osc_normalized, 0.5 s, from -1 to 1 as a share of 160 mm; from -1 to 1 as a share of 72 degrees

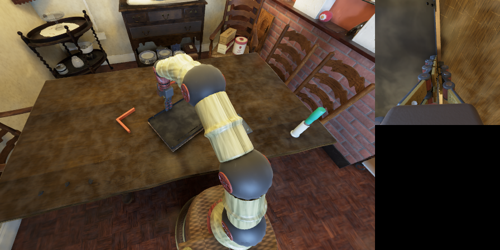R 698 154 809, 1 0 -100, 89 46 1, 0. Base. Camera 47 177 1524, 56 -13 -82, -22 -97 0

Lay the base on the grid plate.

[0.001, 0.000, 0.017, 0.005, -0.006, -0.001, 0.79, 0.000, 0.000, 0.000]
